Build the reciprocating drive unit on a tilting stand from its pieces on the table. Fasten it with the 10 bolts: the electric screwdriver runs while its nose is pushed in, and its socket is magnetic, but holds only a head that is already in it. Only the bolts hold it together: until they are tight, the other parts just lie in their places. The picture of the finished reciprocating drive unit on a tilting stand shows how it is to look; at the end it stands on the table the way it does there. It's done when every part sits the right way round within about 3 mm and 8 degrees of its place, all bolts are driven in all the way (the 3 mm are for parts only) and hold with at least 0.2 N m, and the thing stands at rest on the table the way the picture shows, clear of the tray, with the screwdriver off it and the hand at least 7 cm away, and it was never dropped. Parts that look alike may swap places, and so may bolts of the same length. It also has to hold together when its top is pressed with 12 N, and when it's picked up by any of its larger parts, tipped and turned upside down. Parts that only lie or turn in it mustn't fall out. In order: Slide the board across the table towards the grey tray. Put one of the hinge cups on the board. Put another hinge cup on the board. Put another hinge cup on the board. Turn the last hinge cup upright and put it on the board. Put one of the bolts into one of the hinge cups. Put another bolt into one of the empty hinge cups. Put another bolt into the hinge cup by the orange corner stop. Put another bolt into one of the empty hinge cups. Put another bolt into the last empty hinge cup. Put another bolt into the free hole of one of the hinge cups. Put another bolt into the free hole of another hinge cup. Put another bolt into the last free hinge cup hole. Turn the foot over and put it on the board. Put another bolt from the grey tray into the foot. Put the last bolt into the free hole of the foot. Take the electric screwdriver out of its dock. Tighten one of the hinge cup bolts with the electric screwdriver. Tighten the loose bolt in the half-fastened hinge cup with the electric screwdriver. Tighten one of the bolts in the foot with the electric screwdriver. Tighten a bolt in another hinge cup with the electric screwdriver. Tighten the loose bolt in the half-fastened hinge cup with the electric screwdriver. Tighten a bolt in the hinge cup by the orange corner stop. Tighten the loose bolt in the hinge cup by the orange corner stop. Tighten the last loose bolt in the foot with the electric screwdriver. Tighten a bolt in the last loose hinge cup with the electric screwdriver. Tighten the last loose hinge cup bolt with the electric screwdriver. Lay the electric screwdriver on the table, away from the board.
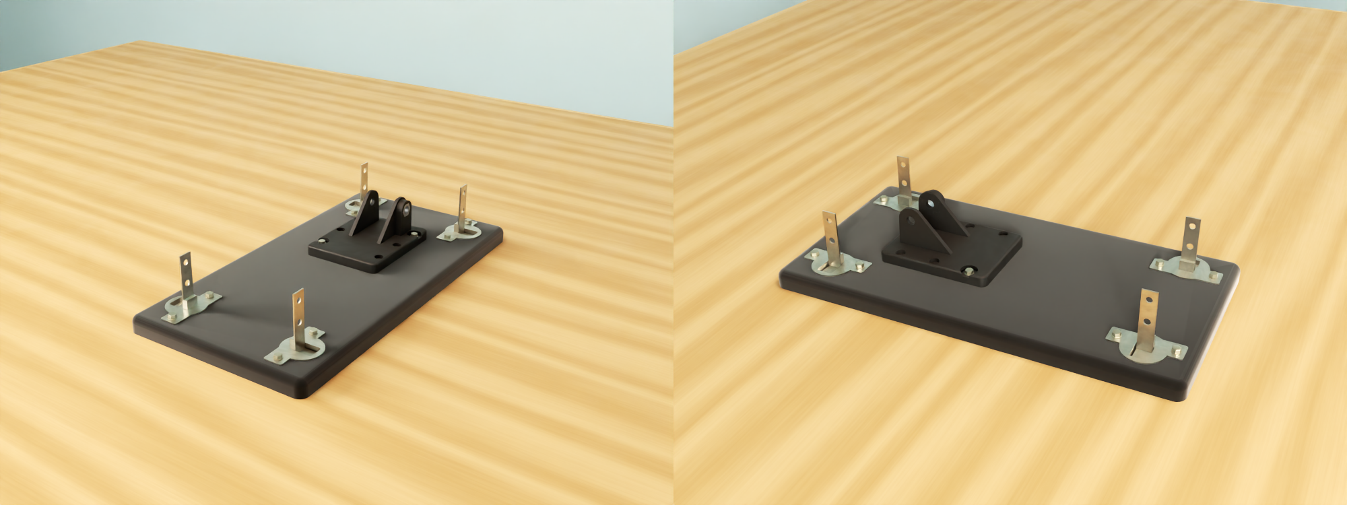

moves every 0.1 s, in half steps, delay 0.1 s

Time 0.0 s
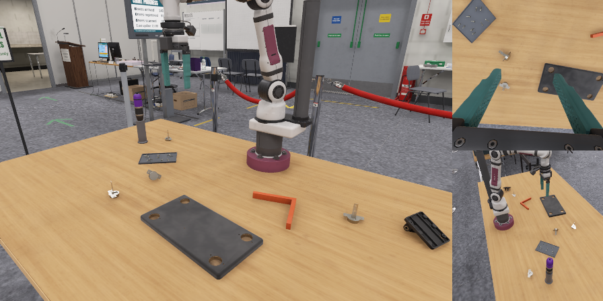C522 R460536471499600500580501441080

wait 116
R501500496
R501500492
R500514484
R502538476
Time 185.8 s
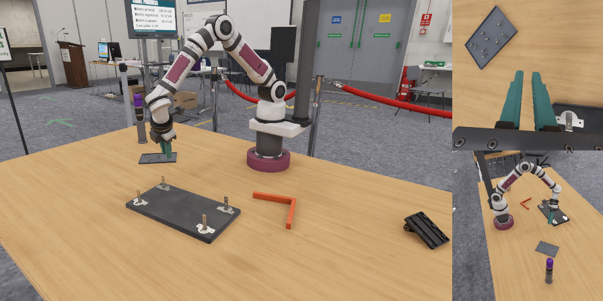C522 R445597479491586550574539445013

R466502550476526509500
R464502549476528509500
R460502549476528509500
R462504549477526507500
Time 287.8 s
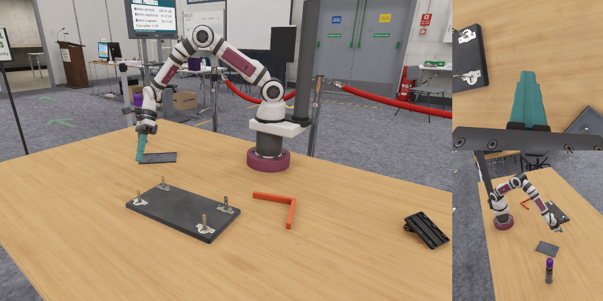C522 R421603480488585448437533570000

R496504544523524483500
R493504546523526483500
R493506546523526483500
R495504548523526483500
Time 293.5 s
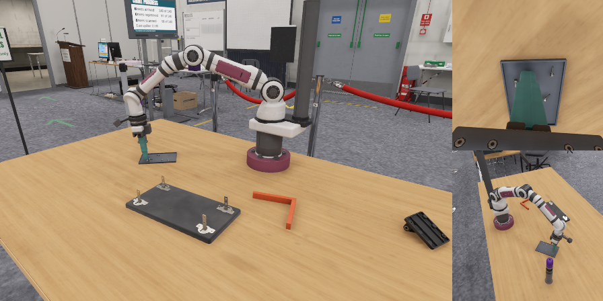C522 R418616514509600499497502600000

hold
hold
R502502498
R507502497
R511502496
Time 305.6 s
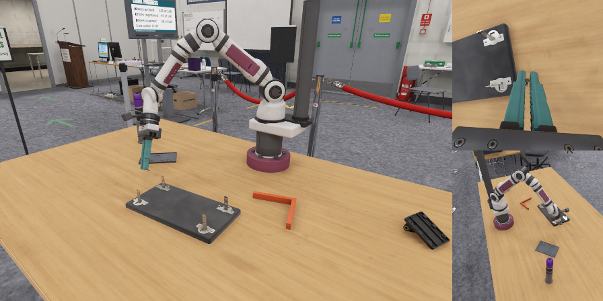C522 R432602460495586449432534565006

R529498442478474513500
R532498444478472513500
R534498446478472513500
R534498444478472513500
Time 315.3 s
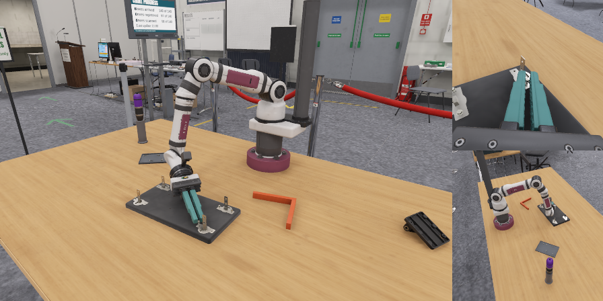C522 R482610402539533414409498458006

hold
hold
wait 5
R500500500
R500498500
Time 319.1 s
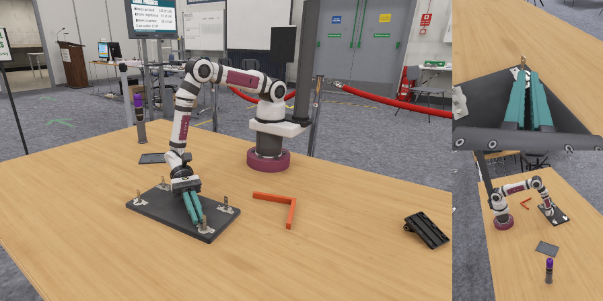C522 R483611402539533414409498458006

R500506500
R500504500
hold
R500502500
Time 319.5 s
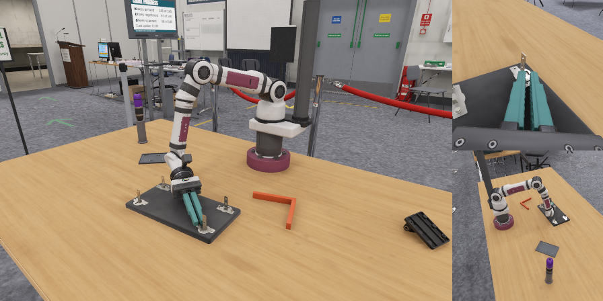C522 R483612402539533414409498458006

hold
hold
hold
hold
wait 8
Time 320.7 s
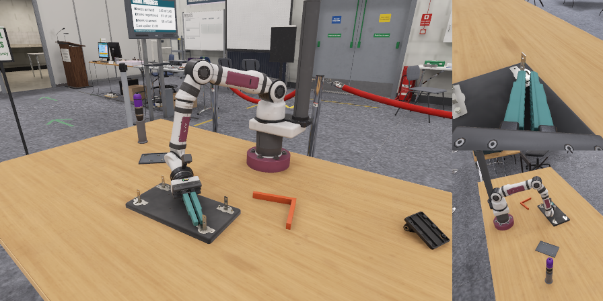C522 R483612402539533414409498458006

hold
hold
hold
hold
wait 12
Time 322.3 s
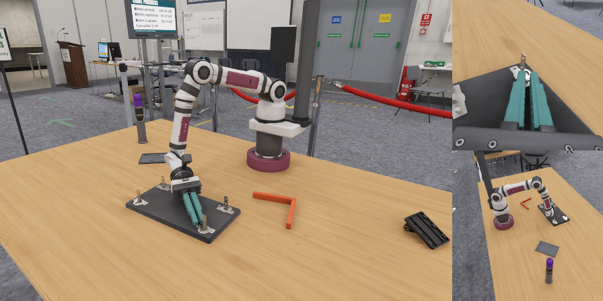C522 R483612402539533414409498458006

hold
hold
hold
hold
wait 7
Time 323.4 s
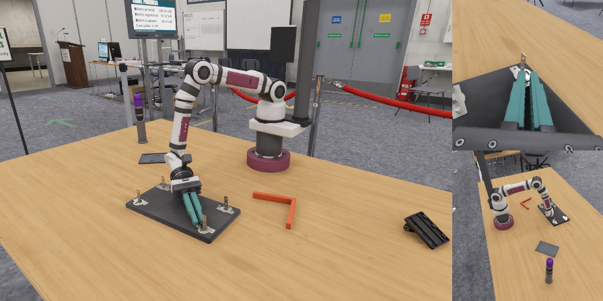C522 R483612402539533414409498458006

hold
hold
hold
hold
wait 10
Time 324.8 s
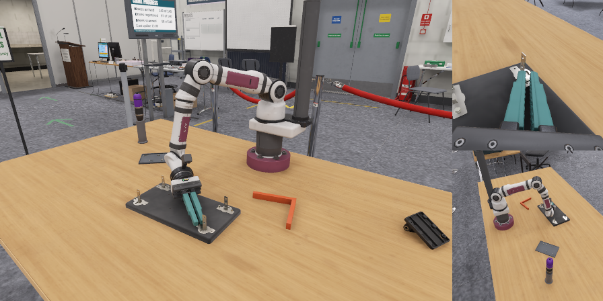C522 R483612402539533414409498458006

hold
hold
hold
hold
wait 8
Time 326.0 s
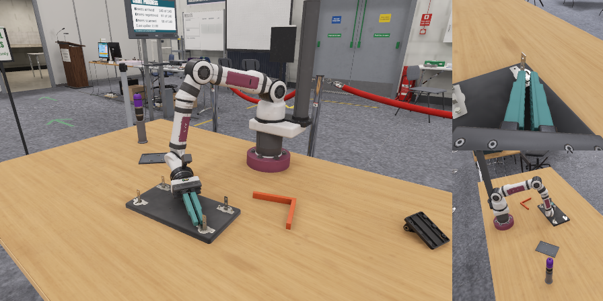C522 R483612402539533414409498458006

hold
hold
hold
hold
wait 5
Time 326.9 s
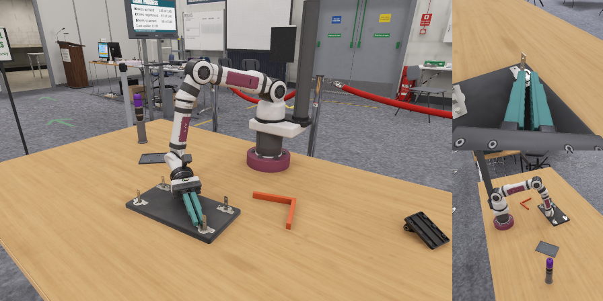C522 R483612402539533414409498458006

hold
hold
hold
hold
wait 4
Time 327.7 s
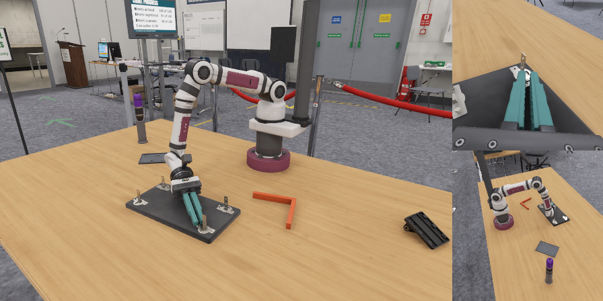C522 R483612402539533414409498458006

hold
hold
hold
hold
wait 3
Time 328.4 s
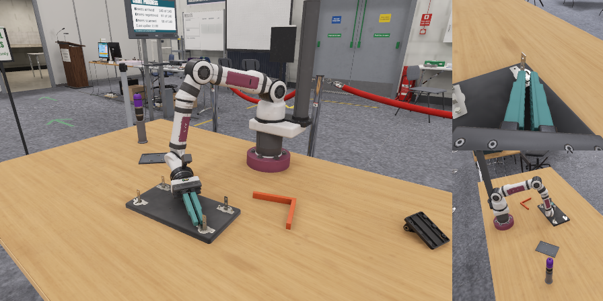C522 R483612402539533414409498458006

hold
hold
hold
hold
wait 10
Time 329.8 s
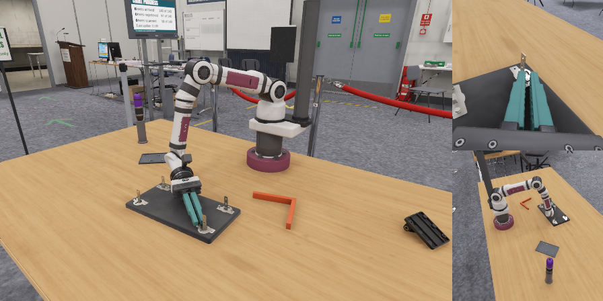C522 R483612402539533414409498458006

hold
R500502500502500500514
R500502500502500500505
hold
hold
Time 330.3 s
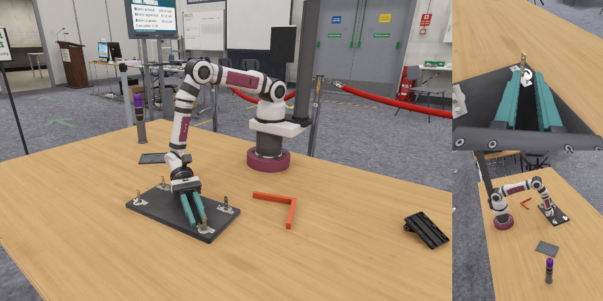C522 R483612402539533414409498458020

hold
hold
R500498500
R500484502
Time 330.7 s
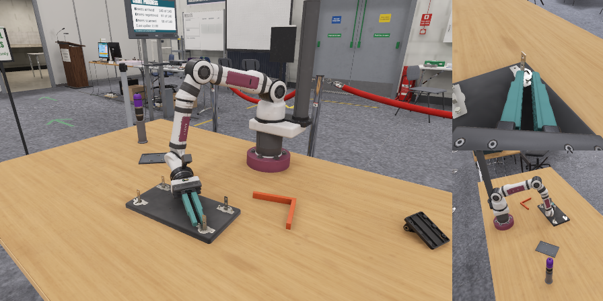C522 R483612402539533414409498458011

R497466508500500502500
R489458521502504500500
R480458538506506499500
R471468562513506496500
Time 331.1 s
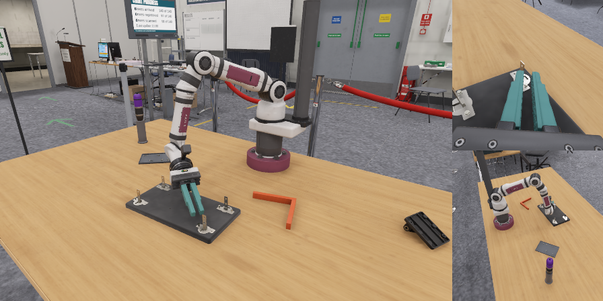C522 R481605405537535414408498460011

R463478584519506495500
R460488595527502496500
R457498599535500497500
R457506597536500499500
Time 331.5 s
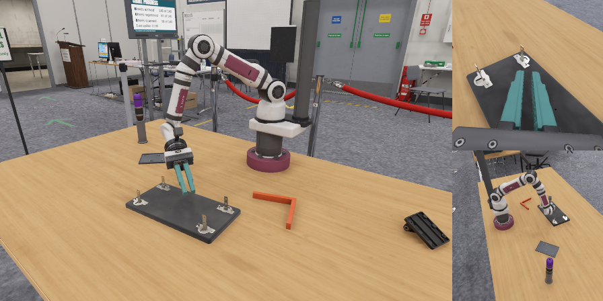C522 R473601423535547419407507464011

R458508593538502502500
R456508593538502504500
R456508591538504506500
R458510591539504508500
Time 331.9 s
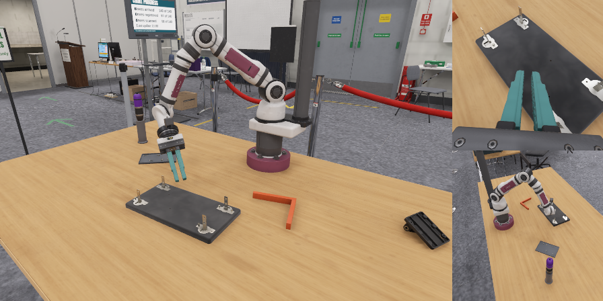C522 R464601443532567433406514469011

R461510589539504510500
R461510587537506509500
R461510587537508511500
R461508587537510511500
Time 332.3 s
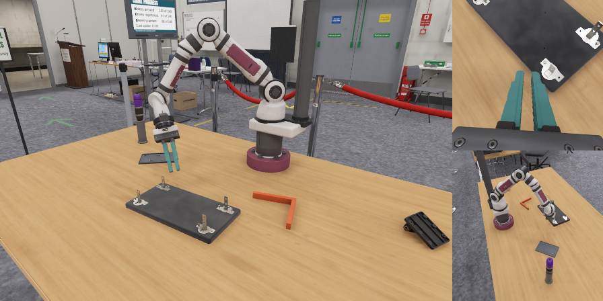C522 R456603462525584452404515477011

R461506587537510511500
R459504589534510513500
R456504593534512515500
R456504595534512515500
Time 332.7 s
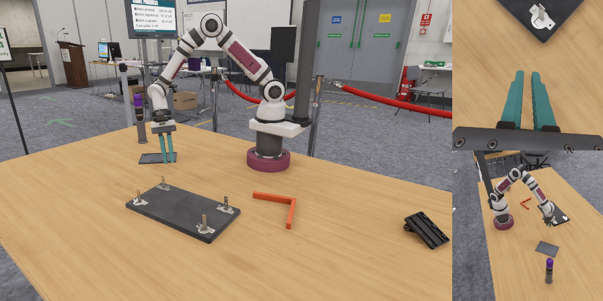C522 R447604481514595473401511488011

R456504595534514515500
R454508596530516515500
R454512596527516512500
R462524581519516507500
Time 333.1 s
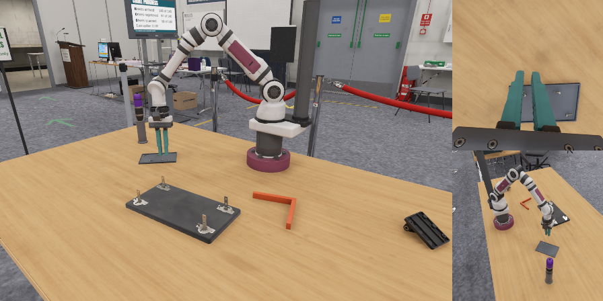C522 R438605501502600493400502501011

R473534563512512504500
R485540536508508499500
R494538515
R497524504
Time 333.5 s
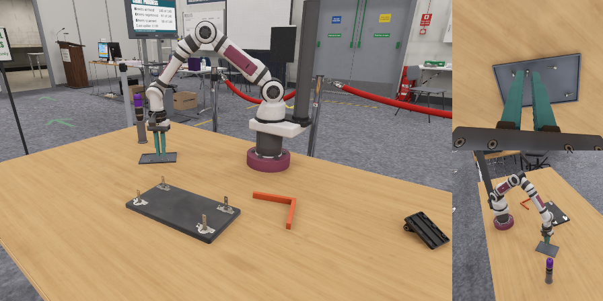C522 R433612512501600500400501509011

R500508502500500500500
hold
hold
hold
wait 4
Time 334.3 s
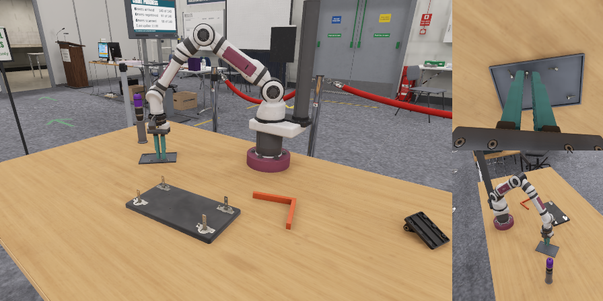C522 R433614512501600500400501509011

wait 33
R500502500
R500506498
R501510496
R502510498
R502510500500500500489
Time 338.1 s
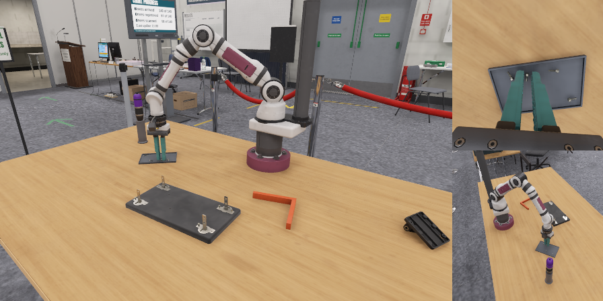C522 R433615512501600500400501509011

hold
hold
hold
hold
hold
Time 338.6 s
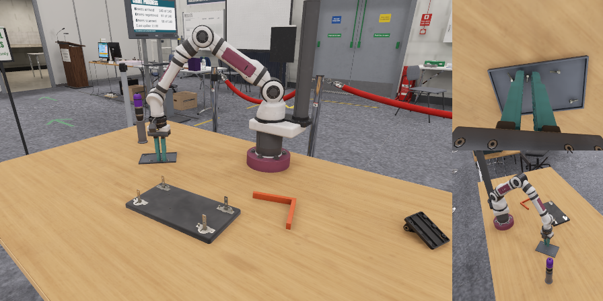C522 R433616512501600500400501509011

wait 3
R500502502
R499502506
R499500510
R499500510500500500514
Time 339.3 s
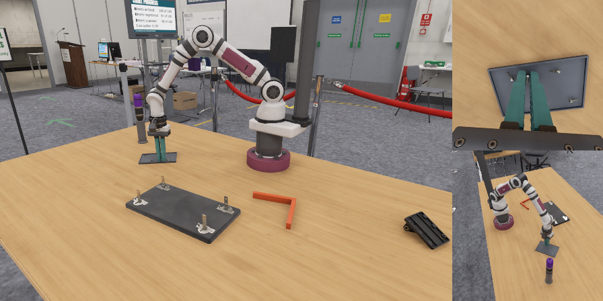C522 R433616513501600500400501509006

R499500506500500500506
hold
hold
hold
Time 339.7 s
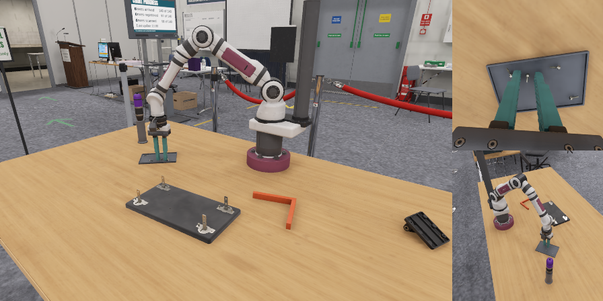C522 R433616514501600500400501509015

hold
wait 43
R500500498502500500500
R499500496506500499500
R499500492510500499500
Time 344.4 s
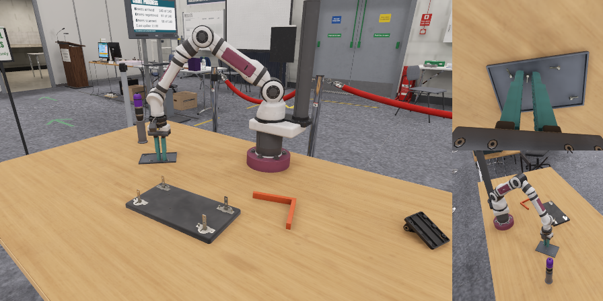C522 R433616514501600501400501509012

R499502490510500499500
R499502490510500499488
R499502492506500499500
hold
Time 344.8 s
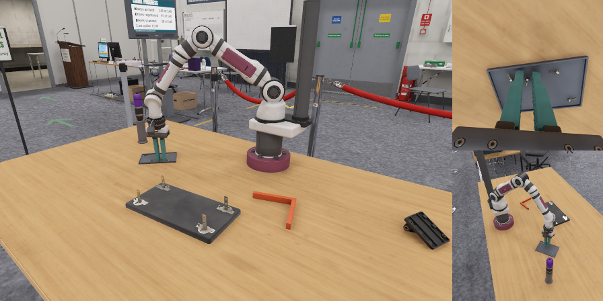C522 R433616512502600509400501509010

hold
hold
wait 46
R500494500
R500480500
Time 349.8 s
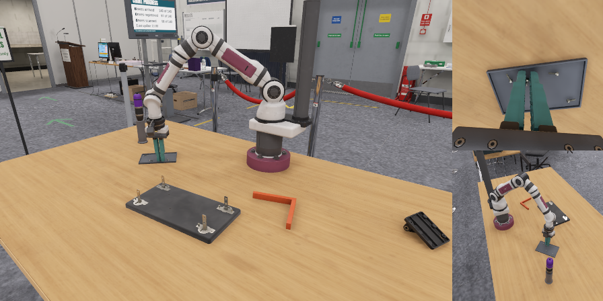C522 R433616511502600509400501508006

R503466494494498499500
R505458479488494496500
R505462466481492493500
R506472458473490492500
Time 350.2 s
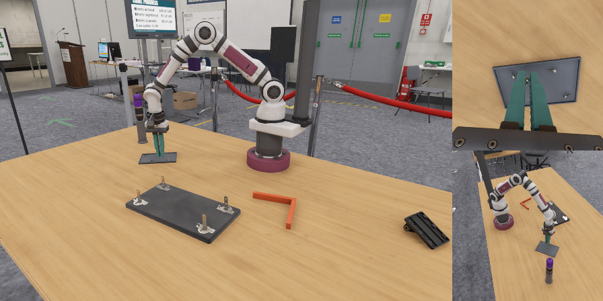C522 R433610509503600505400502506006

R507482454467488491500
R509486451467486491500
R509490451467486491500
R509492453465486491500
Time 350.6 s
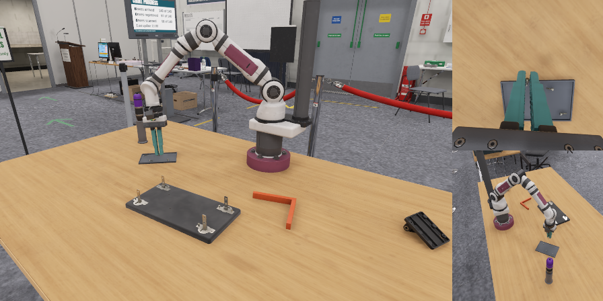C522 R435605500509598485400509496006

R509494453465486491500
R509494451465486493500
R509494451465486493500
R509492453467488491500
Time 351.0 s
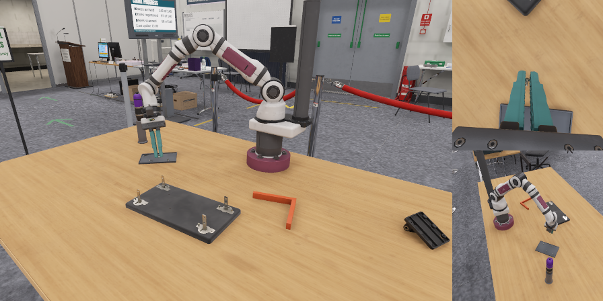C522 R437604490518591463402512483006

R509492453467488491500
R509494455465486493500
R511494455465486493500
R511496455467488491500
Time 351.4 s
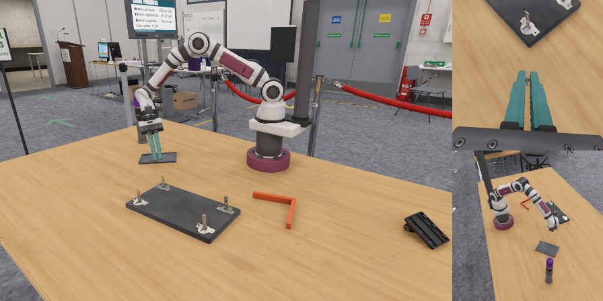C522 R438602480528578444405512471006

R511496455467488491500
R509496455467486491500
R508496457467486491500
R510498457467488491500
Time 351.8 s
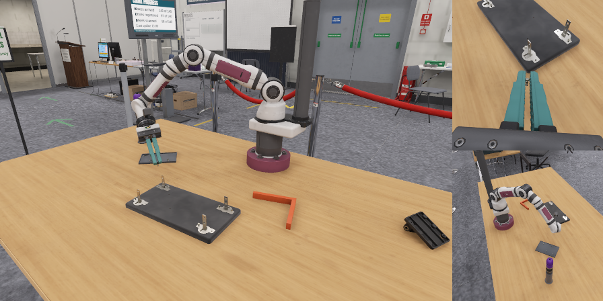C522 R440601470539561431410510458006

R512500457467488493500
R510502459467488493500
R510512461471488492500
R508524459475490492500
